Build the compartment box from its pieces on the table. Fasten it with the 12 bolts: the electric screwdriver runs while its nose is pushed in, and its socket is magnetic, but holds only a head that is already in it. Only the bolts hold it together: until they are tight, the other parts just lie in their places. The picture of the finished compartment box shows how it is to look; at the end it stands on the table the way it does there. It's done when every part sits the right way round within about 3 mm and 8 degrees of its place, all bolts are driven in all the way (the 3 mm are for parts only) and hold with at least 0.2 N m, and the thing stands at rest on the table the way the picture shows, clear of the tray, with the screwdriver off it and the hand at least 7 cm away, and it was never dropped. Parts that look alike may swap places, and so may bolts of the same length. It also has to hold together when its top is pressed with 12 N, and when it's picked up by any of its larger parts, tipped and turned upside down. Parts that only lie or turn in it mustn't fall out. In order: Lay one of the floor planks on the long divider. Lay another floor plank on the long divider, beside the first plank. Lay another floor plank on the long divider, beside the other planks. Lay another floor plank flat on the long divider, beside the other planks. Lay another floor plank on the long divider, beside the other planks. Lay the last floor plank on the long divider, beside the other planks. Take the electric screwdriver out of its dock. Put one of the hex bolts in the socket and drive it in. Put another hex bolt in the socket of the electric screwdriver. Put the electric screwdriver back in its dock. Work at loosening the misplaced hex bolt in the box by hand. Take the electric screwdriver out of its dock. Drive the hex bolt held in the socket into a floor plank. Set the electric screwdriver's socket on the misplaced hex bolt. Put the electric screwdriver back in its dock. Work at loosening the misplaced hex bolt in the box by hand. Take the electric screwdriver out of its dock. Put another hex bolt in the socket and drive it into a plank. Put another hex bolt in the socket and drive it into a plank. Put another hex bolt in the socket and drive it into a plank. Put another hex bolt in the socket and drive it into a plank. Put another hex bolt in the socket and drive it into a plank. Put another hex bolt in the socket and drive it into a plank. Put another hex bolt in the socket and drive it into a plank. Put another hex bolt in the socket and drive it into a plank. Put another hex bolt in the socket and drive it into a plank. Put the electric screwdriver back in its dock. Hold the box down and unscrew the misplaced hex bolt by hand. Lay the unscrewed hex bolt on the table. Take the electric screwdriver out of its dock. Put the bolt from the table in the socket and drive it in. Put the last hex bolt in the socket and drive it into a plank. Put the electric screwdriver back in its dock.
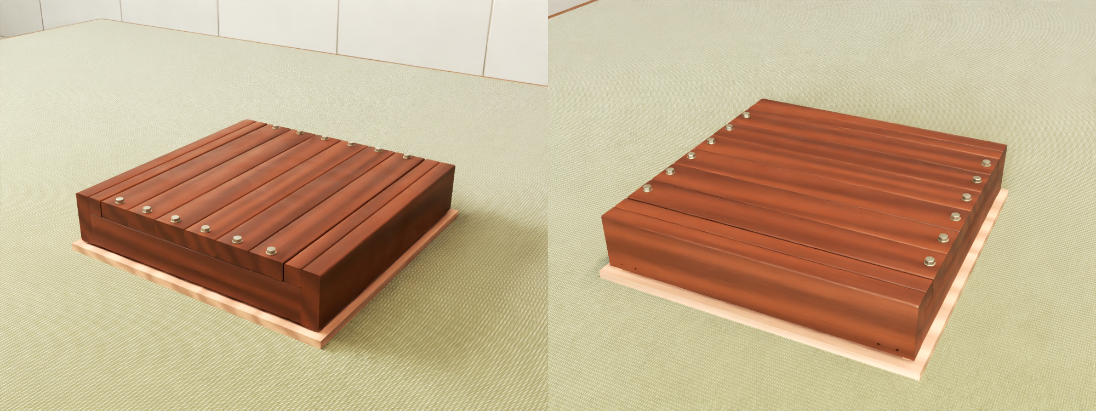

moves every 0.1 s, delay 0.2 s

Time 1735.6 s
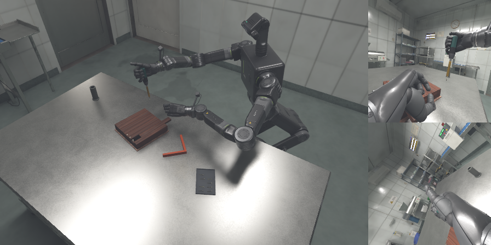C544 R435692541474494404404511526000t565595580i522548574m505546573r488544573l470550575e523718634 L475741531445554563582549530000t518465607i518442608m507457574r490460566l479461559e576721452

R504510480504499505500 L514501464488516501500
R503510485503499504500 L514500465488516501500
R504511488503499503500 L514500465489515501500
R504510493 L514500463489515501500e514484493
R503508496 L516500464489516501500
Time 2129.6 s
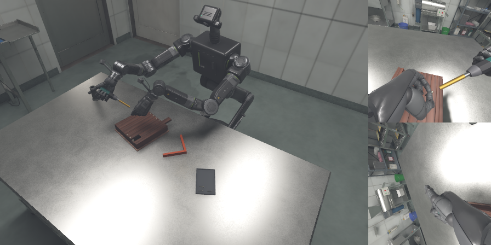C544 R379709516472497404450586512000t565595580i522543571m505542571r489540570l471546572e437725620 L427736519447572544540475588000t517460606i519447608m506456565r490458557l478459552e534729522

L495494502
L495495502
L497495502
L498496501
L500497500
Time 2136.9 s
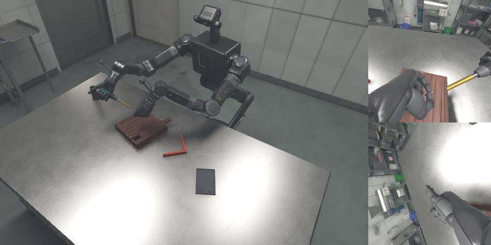C544 R379709516472497404450586512000t565595580i522543571m505542571r489540570l471546572e437725620 L432737515448575542537476590000t517460606i519447608m506456565r490458557l478459552e536729520

L538502465496498493500
L539503464496498493500
L539503464496498493500
L538502464495498493500e525494484
L537502465495497493500
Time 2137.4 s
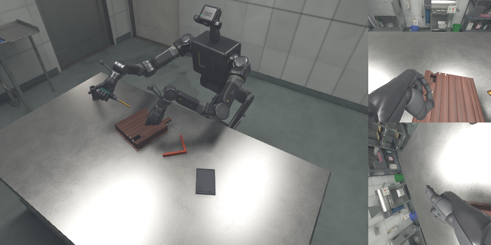C544 R379709516472497404450586512000t565595580i522543571m505542571r489540570l471546572e437725620 L451738498456583534531479593000t517460606i519447608m506456565r490458557l478459552e548730511

L537501465495497493500
L537502465496498492500
L538502464496498492500
L537502465496497493500
L538502465495497493500e524492490
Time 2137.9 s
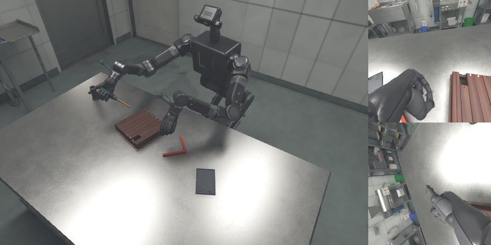C544 R380709516472497404450586512000t565595580i522543571m505542571r489540570l471546572e437725620 L470740479466591525525483595000t517460606i519447608m506456565r490458557l478459552e561727504

L537502466495498493500
L538502464495498493500
L538502465495497493500
L539502464495497493500
L538502465495497493500
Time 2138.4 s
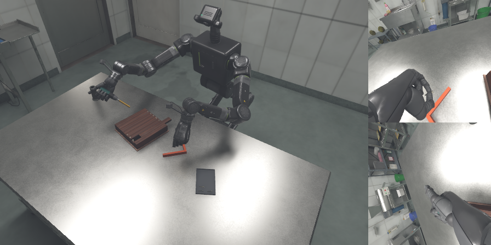C544 R380709516472497404450586512000t565595580i522543571m505542571r489540570l471546572e437725620 L490742460477596517518488598000t517460606i519447608m506456565r490458557l478459552e574724500

L537502465495497493500
L536501465495498493500e516490495
L536501465495498493500
L536501465496497493500
L534503467496497493500
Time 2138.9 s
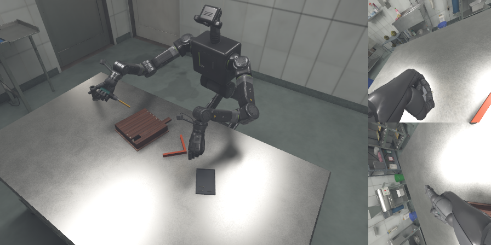C544 R380709516472497404450586512000t565595580i522543571m505542571r489540570l471546572e437725620 L510744441489599508513494599000t517460606i519447608m506456565r490458557l478459552e584720497

L532505469496498494500
L525510476496498495500
L518514483497498497500
L510519490498499498500
L505523495
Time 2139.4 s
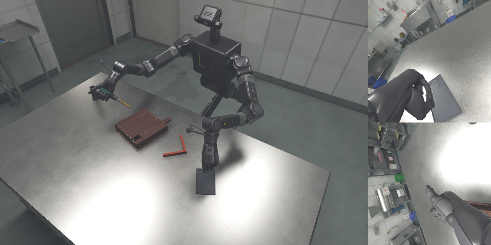C544 R380709516472497404450586512000t565595580i522543571m505542571r489540570l471546572e437725620 L526748425499600501508499600000t517460606i519447608m506456565r490458557l478459552e589718496

L501525499
L501525501
L500522502499500500500
L500519502e500505502
L500515502
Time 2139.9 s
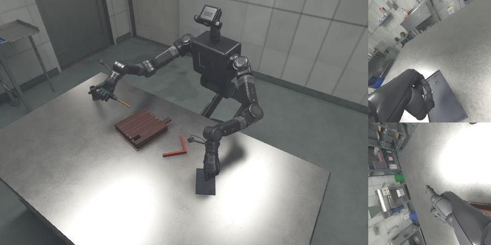C544 R380709516472497404450586512000t565595580i522543570m505542571r489540570l471546572e437725620 L528759423500600501508499600000t517460606i519447608m506456565r490458557l478459552e590722498

L501511501
L501507501
L501503501
L501501501
L500500501
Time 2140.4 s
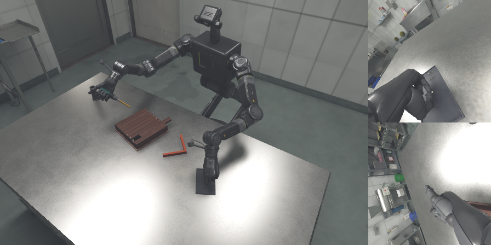C544 R380709516472497404450586512000t565595580i522543571m505542571r489540570l471546572e437725620 L528767423500600500508500600000t517460606i519447608m506456565r490458557l478459552e591724499

hold
hold
hold
hold
hold
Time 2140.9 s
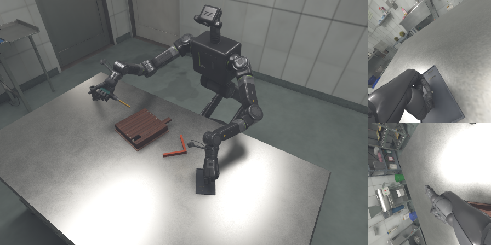C544 R380709516472497404450586512000t565595580i522543570m505542571r489540570l471546572e437725620 L528768423500600500508500600000t517459606i519447607m506456565r490458557l478459552e591724499

Lt501499500i501502499
Lt500501500i500501500
Li500499500
Lt500502500i500498500
Lt500503500i500497500
Lt500504500i499495500m500500502r500501502l500501501
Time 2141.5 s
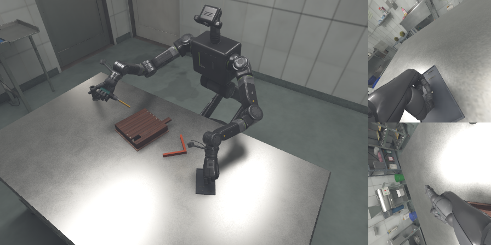C544 R380709516472497404450586512000t565595580i522543571m505542571r489540570l471546572e437725620 L528768423500600500508500600000t517460606i519447608m506456565r490458557l478459552e591724499

Lm500501505r500501504l500501504
Lt500502500i499497500m500500506l500501503
Lm500500502
Lm500500502r500500502l500500502
L501496501m500500502
